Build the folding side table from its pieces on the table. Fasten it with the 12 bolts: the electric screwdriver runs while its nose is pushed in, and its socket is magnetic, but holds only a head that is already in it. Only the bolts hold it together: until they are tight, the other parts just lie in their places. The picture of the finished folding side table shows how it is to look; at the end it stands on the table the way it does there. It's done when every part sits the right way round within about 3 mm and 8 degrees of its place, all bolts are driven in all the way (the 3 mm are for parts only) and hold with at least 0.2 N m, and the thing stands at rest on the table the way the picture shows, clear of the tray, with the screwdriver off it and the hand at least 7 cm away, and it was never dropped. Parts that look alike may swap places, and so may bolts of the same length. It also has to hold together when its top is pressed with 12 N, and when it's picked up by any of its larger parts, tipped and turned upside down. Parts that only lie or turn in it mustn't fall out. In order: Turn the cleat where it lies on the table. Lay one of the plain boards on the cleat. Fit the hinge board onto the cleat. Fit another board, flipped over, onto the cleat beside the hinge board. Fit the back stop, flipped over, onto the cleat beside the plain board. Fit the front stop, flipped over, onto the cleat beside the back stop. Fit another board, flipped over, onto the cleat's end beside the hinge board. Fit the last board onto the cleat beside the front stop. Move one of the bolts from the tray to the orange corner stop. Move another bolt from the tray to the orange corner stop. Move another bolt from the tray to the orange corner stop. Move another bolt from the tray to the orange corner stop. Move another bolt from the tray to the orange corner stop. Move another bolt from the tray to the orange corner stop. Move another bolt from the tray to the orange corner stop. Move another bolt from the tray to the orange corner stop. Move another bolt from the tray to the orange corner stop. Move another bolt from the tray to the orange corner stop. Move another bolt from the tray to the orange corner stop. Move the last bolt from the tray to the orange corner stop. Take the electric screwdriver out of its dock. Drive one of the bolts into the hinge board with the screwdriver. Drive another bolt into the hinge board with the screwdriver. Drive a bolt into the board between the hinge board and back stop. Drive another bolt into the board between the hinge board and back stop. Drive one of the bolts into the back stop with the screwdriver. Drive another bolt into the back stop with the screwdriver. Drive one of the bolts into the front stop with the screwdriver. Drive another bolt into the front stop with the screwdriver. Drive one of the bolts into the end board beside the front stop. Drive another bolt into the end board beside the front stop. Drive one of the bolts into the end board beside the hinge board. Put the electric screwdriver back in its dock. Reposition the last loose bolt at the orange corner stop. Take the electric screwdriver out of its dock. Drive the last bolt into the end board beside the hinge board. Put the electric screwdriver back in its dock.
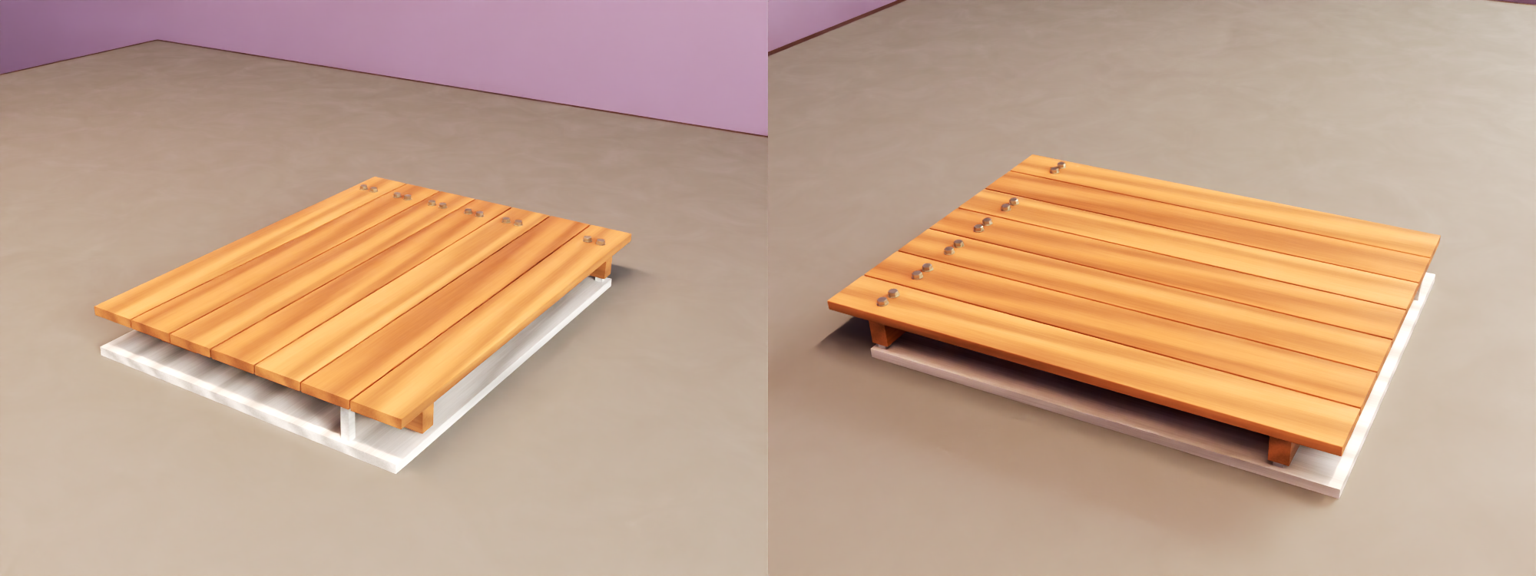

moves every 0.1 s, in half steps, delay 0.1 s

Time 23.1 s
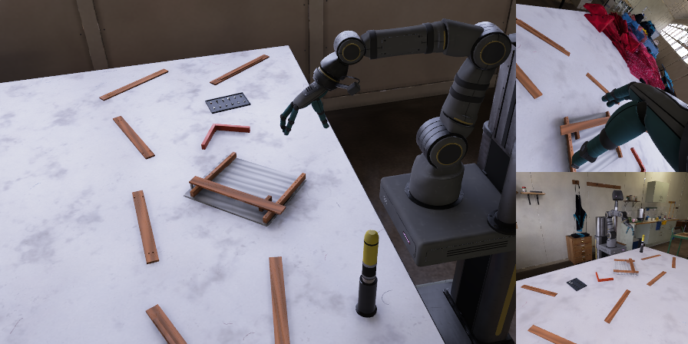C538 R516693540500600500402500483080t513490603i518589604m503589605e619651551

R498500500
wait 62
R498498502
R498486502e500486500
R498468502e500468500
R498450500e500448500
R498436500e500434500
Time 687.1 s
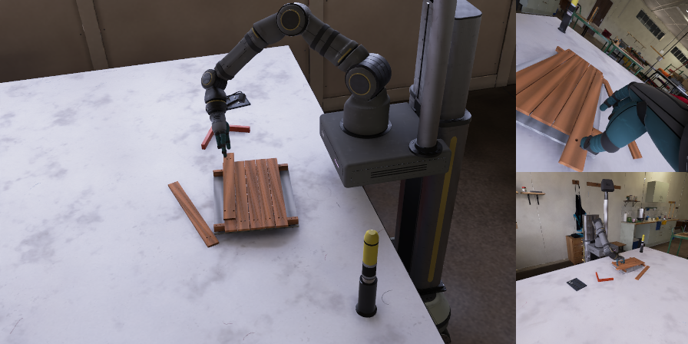C538 R460748602515596476485478404033t512508604i512571606m505537562e515661635

R498496532497572484500
R498496530497572484500
R498496530497572482500
R498496530497570482500
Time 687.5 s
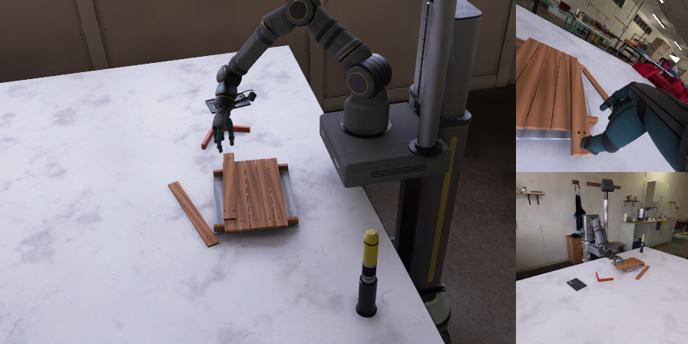C538 R459747607511594468444479420033t512508604i512571606m505537562e523655638

R498496530497570482500
R500496528497568482500
R500498526497570482500
R500498526497568480500
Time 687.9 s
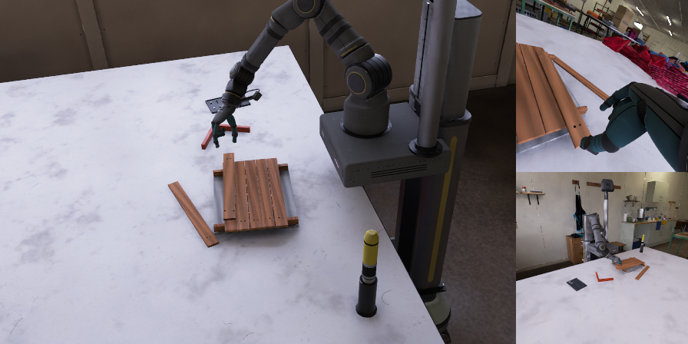C538 R459746611507592462417485447033t512508604i512571606m505537562e528650638

R500498526497568480500
R500496526497564480500
R500496522497554484500
R499498516497540488500
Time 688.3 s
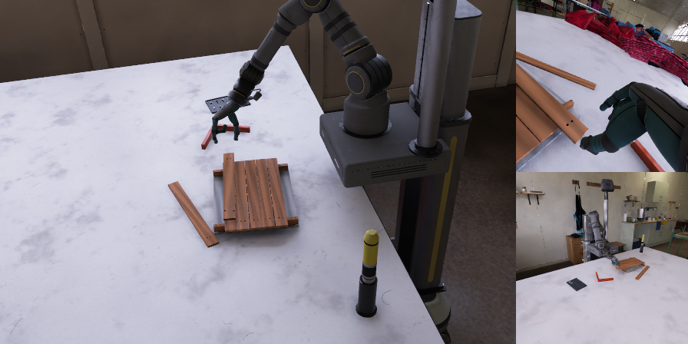C538 R459746614503591459403493476033t512508604i512571606m505537562e531647637

R499500510500524494500
hold
hold
R500498500
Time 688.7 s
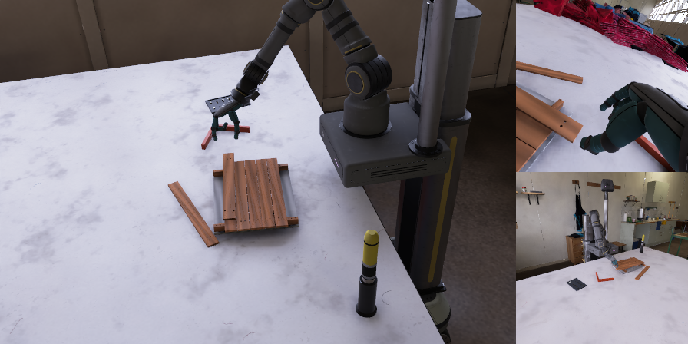C538 R458746616500591458400498494033t512508604i512571606m505537562e533645636

hold
hold
hold
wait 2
Re493498488
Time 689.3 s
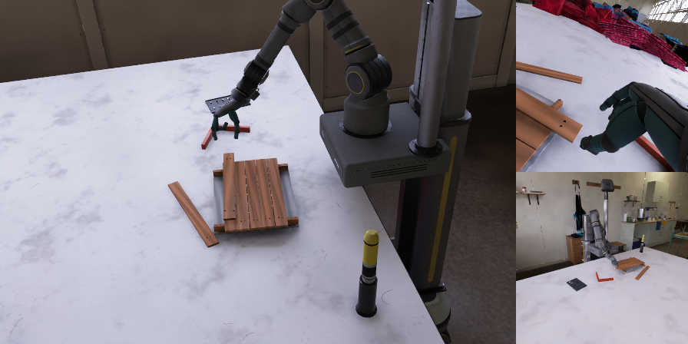C538 R458745616500591458400497494033t512508604i512571606m505537562e534644635

Re488494477
Re482492465
Re479492459
Re481494463
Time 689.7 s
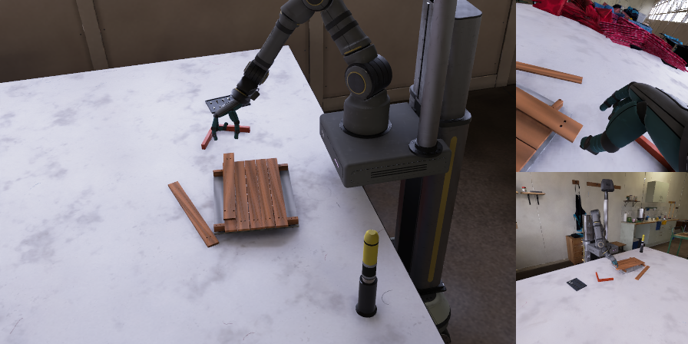C538 R459746616500591458400498494033t512508604i512571606m505537562e531643631

hold
hold
hold
hold
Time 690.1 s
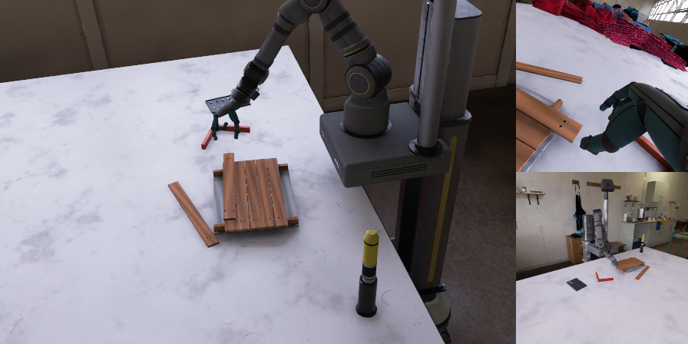C538 R458746616500591458400497494033t512508604i512571606m505537562e530643628

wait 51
R500502498
R501512492
R505524482498502498500
R508542469
R509554459498504498500
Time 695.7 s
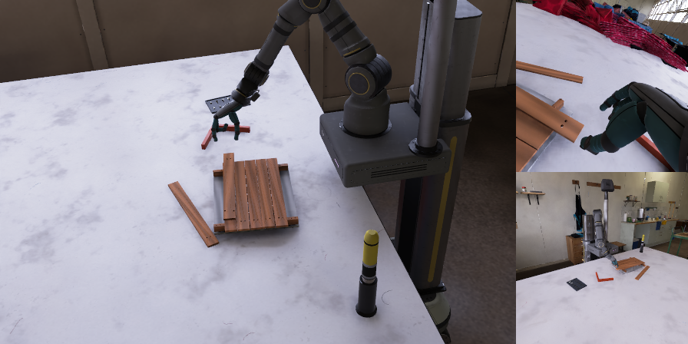C538 R459747615500591458400498494033t512508604i512571606m505537562e529644629

R507554461
R504548470
R503534482
R501522490
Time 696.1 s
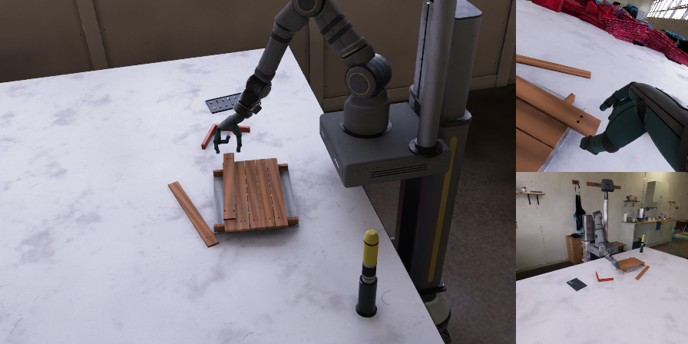C538 R460755609500590457400498496033t512508604i512571606m505537562e525648631

R500512496
hold
hold
hold
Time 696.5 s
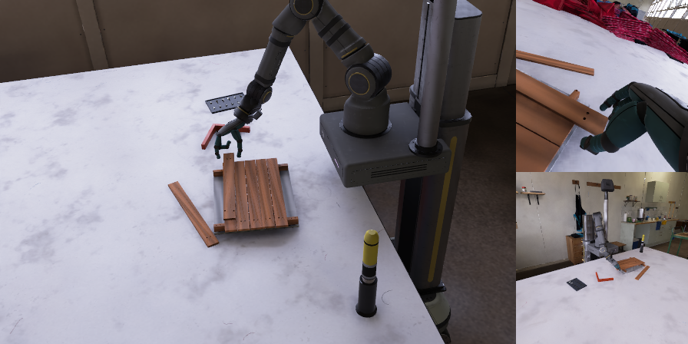C538 R460758608500590457400498496033t512508604i512571606m505537562e524649631

hold
hold
hold
R500500500
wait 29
Rt500505500i500497500
Rt500511500i500492500
Rt500513500i500489500
Rt500511500i500488500
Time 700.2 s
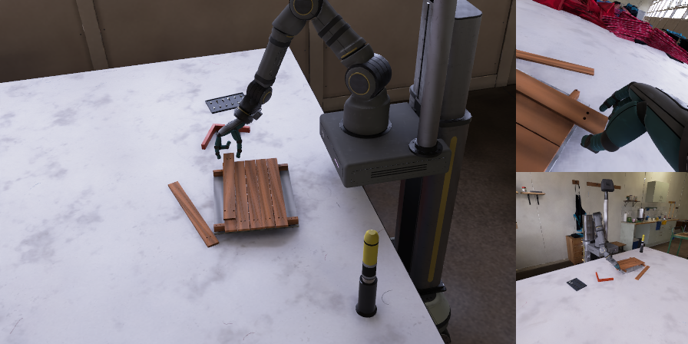C538 R460758608500590457400498496027t512513605i512568606m505537562e524649631

Rt500501499i500496499
Rt501504499i501493499m500500498
Rt501508498i502491498m500500497
Ri501492498
Rt501510498i501492498m500500497
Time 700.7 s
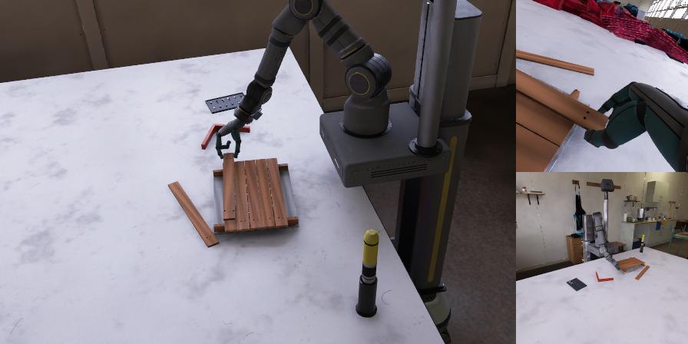C538 R460758608500590457400498496016t513519604i513560605m505537560e524649631

hold
Rm500500497
hold
Rm500500497
hold
Rm500500498
Rm500501498
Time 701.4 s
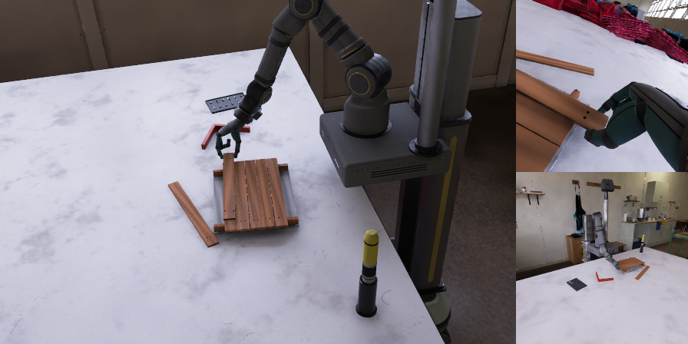C538 R460758608500590457400498496016t513519604i513560605m505537555e524649631

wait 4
R500496500
R500488502
R502472502502500502500
R502454502
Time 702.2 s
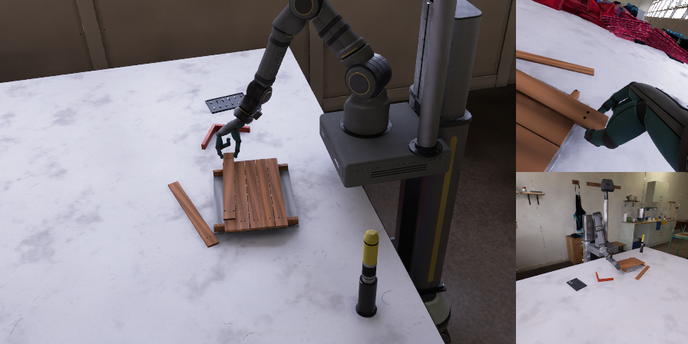C538 R460757608500590457400498496016t513519604i513560605m505538553e524649631

R502432498506500502500
R500412496508500501500
R500394494512500501500
R501380490514500501500
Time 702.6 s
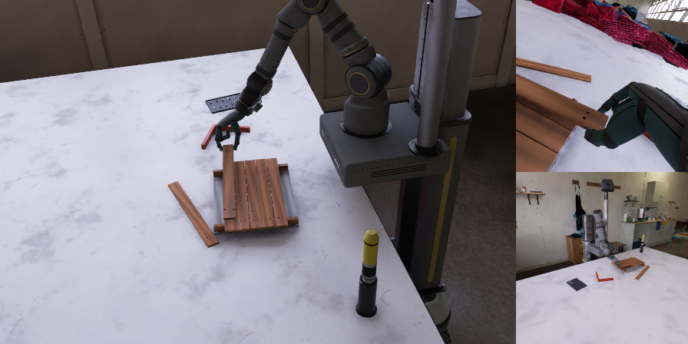C538 R460749609499591459400497496016t513519604i513560605m505538553e530643627

R499372490516500501500
R499370490516500499500
R497370492520500501500
R497372492526500500500
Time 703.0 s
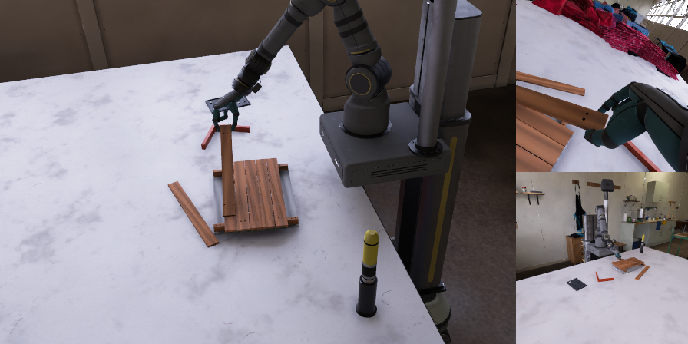C538 R460730607499594467400497495016t513519604i513560605m505538553e542633616

R499372492534500502500
R499372492538500501500
R501370492542500501500
R501372492544500501500
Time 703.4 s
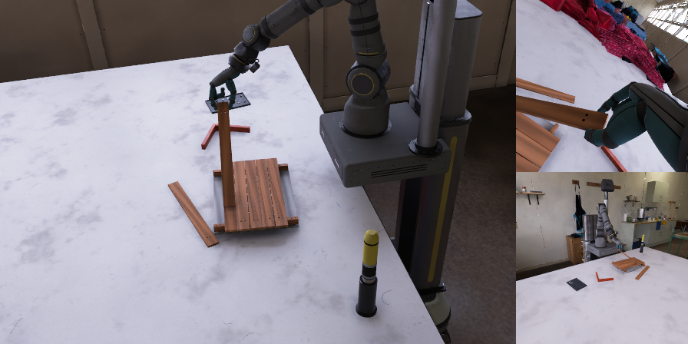C538 R460708606498599485400497494016t513519604i513560605m505538553e558629605

R501380492546502503500
R501392492546502503500
R495410490548502503500
R487428485548502501500
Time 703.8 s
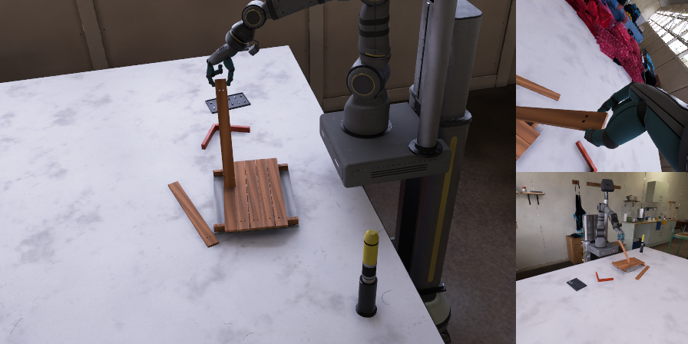C538 R461692606497600506400497494016t513519604i513560605m505538553e564629602

R470452478548504499500
R452474469546506499500
R446492468540508499500
R448502469532506500500
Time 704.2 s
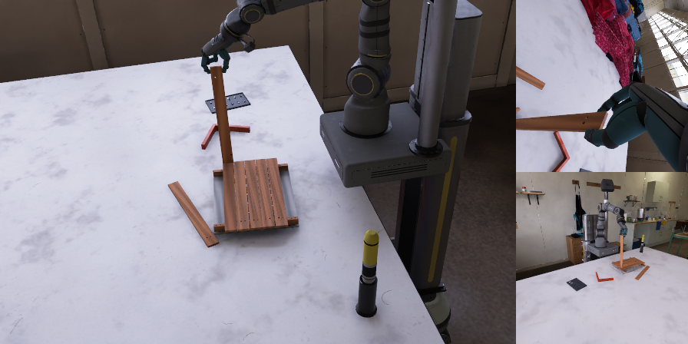C538 R458683603498595530400500495016t513519604i513560605m505538553e562629601

R462504479520504503500
hold
hold
hold
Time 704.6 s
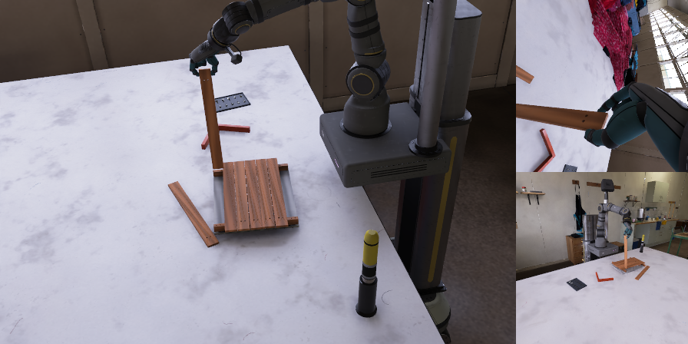C538 R451683600499590544400500498016t513519604i513560605m505538553e552630604

hold
hold
hold
hold
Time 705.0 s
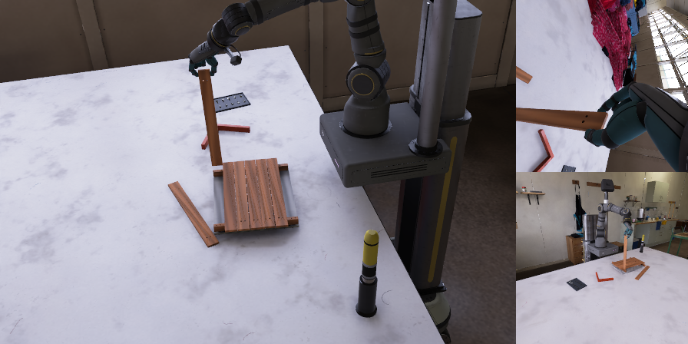C538 R451683600499590544400500498016t513519604i513560605m505538553e552630605

hold
hold
hold
hold
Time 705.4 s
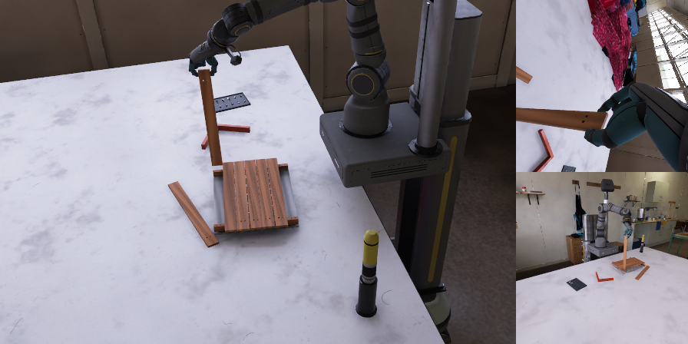C538 R451683600499590544400500498016t513519604i513560605m505538553e552630605

hold
hold
hold
hold
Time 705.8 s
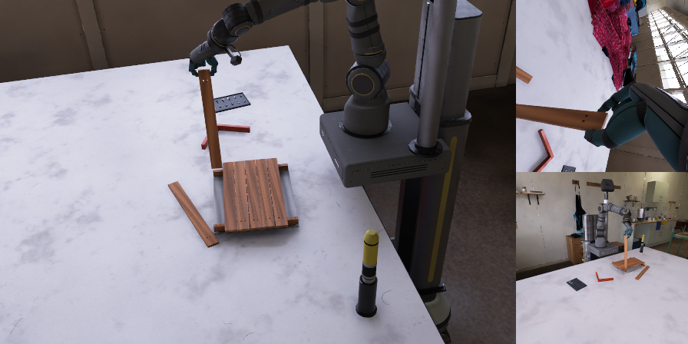C538 R451683600499590544400500498016t513519604i513560605m505538553e552630605

hold
hold
hold
hold
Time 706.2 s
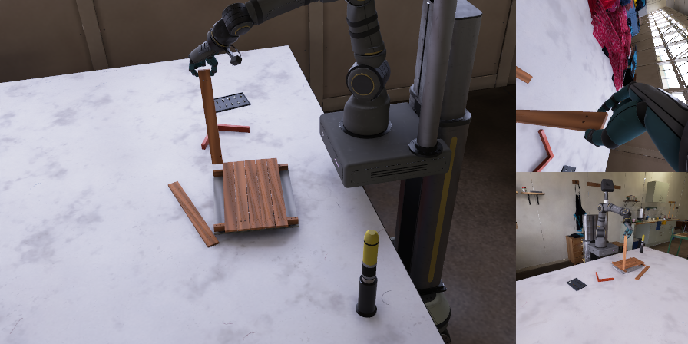C538 R451683600499590544400500498016t513519604i513560605m505538553e552630605

hold
hold
hold
hold
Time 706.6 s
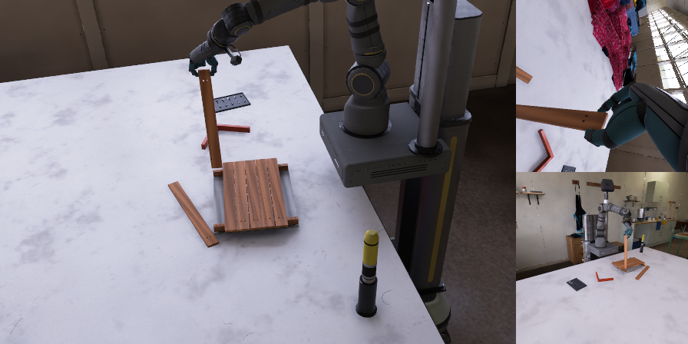C538 R451683600499590544400500498016t513519604i513560605m505538553e552630605

hold
hold
hold
hold
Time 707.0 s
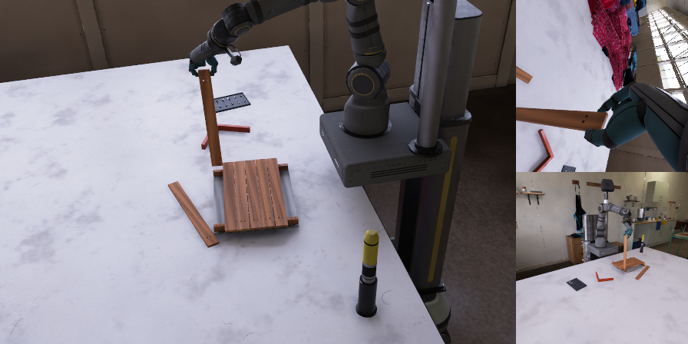C538 R451683600499590544400500498016t513519604i513560605m505538553e552630605

hold
hold
hold
hold
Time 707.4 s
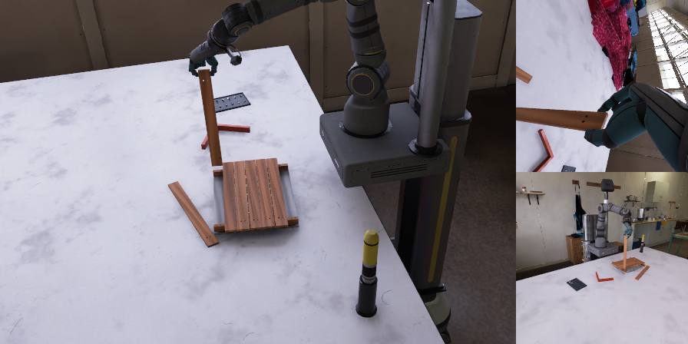C538 R451683600499590544400500498016t513519604i513560605m505538553e552630605

hold
hold
hold
hold
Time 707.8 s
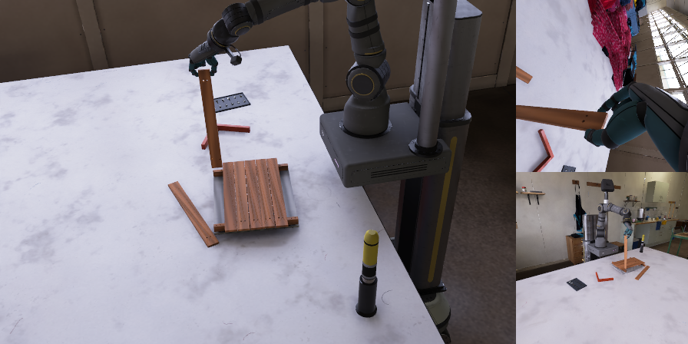C538 R451683600499590544400500498016t513519604i513560605m505538553e552630605

hold
hold
hold
hold
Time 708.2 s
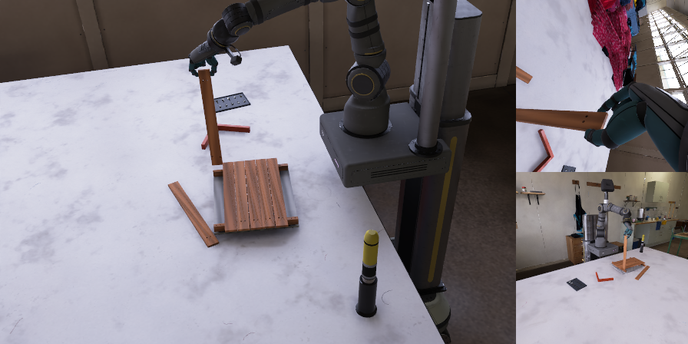C538 R451683600499590544400500498016t513519604i513560605m505538553e552630605

hold
hold
hold
hold
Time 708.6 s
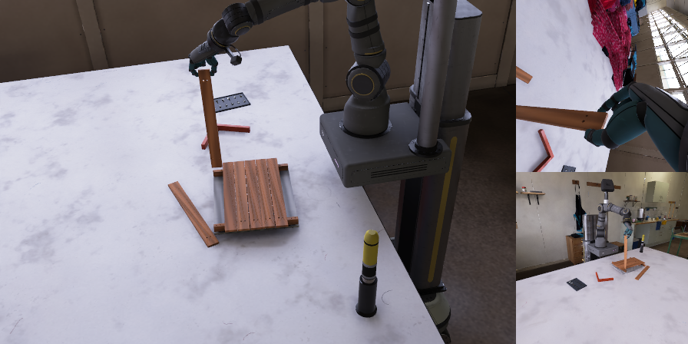C538 R451683600499590544400500498016t513519604i513560605m505538553e552630605

hold
hold
hold
hold
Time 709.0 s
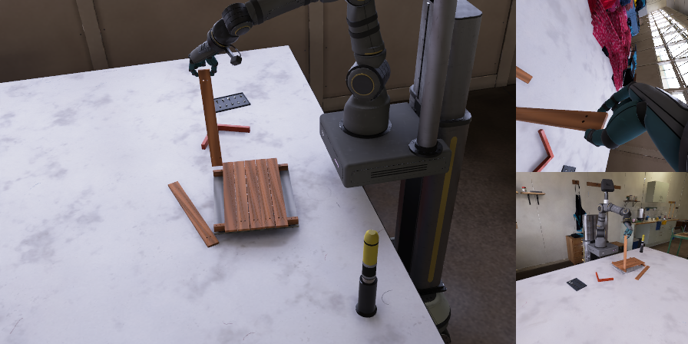C538 R451683600499590544400500498016t513519604i513560605m505538553e552630605

hold
hold
hold
hold
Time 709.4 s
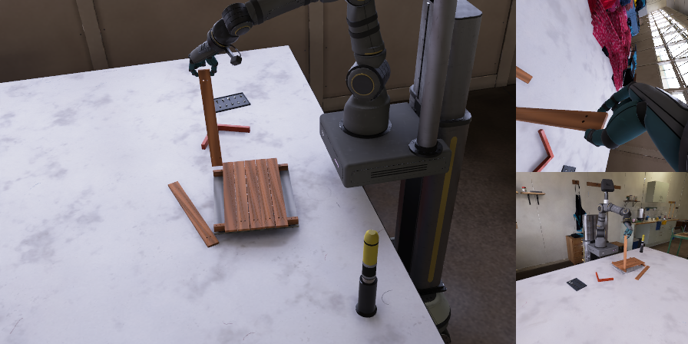C538 R451683600499590544400500498016t513519604i513560605m505538553e552630605

hold
hold
hold
hold
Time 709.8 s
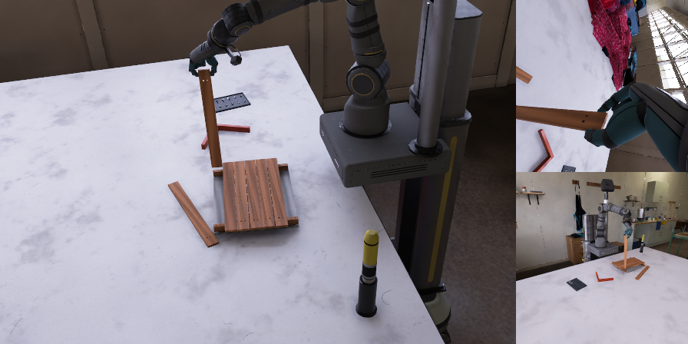C538 R451683600499590544400500498016t513519604i513560605m505538553e552630605

hold
hold
hold
hold
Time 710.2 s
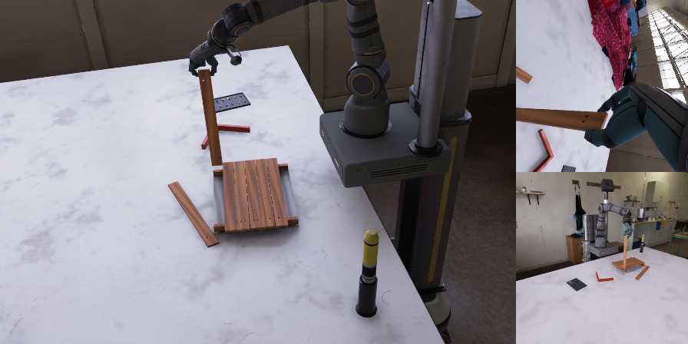C538 R451683600499590544400500498016t513519604i513560605m505538553e552630605

R498498502
R497500512
R496500524500502500500
R495506540500502502500
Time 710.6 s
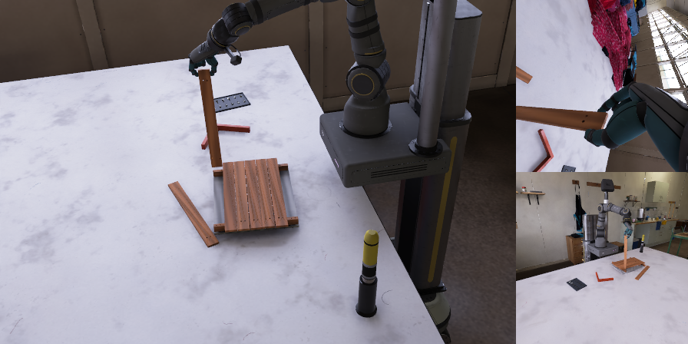C538 R451683600499590544400500498016t513519604i513560605m505538553e552630605

R493512547
R493526541
R494534524
R498536502
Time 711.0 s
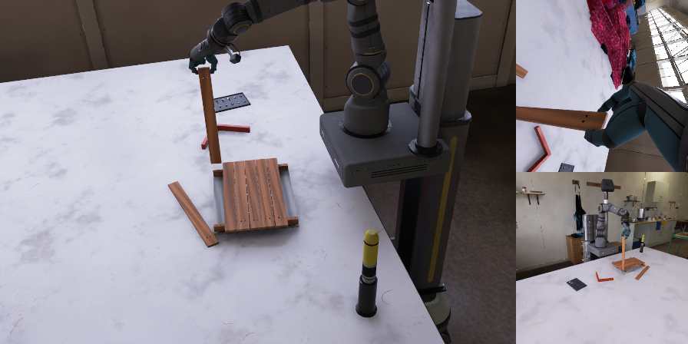C538 R450684606498590544400499499016t513519604i513560605m505538553e552630605

R501530484
R504520466
R505510454
R506504447
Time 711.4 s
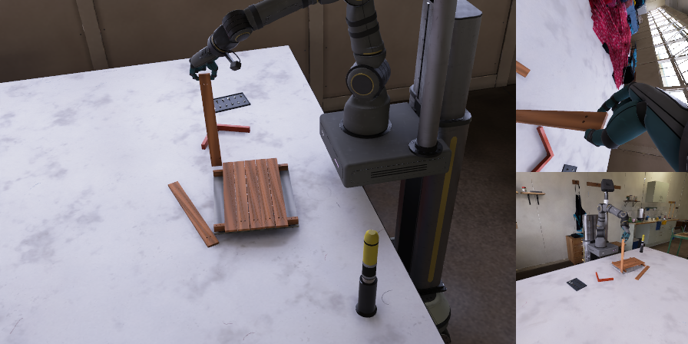C538 R450690604498590544400499499016t513519604i513560605m505538553e551630605

R506500441
R507502429
R506504413498500500500e472508504
R503510400
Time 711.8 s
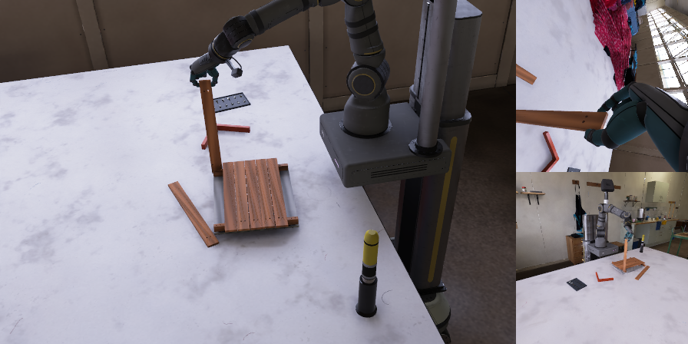C538 R451690595498590544400499499016t513519604i513560605m505538553e549631605

R500516388496498500500
R500522382
R502530378
R504538377
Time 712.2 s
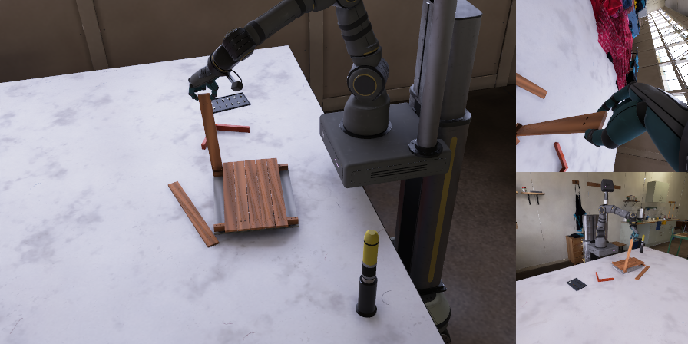C538 R451692580498590543400499498016t513519604i513560605m505538553e542633605

R504548379498500500500
R502558388496498500500
R501568396496498498500t502510498
R499576402496496496500
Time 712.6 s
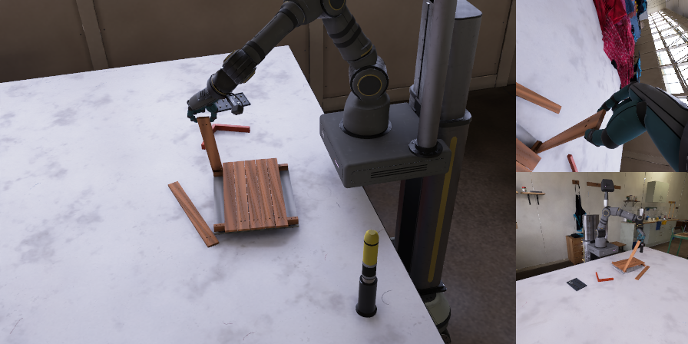C538 R452699561498591542400499498016t513519604i513560605m505538553e531638601

R500582408497494492500
R502586414497492490500t501509498
R505592420497490486500e445562456
R503598428497492486500
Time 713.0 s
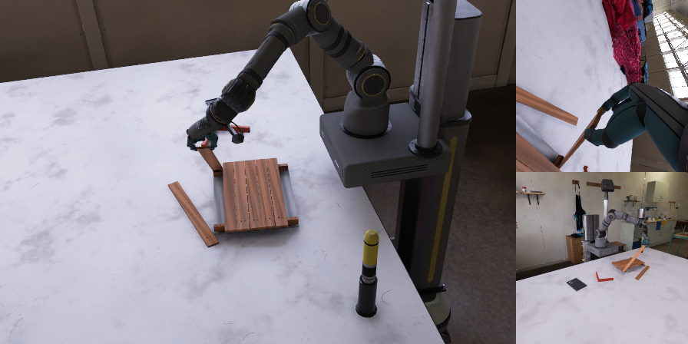C538 R452713545501591541400503495016t514520604i513560605m505538553e520648591

R500604436497494486500t500509498
R498608442497498490500
R498610448497500492500
R499608456498502494500
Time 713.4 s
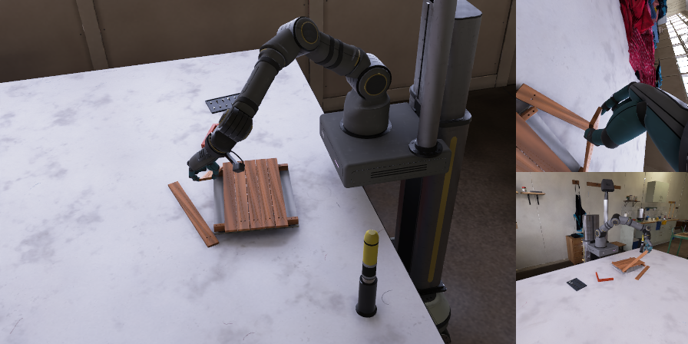C538 R452726535506591540401509492016t514520604i513560605m505538553e514656585

R500604464498504496500
R500592474498504498500
R501578484498504500500
R501566492498504500500e489542485
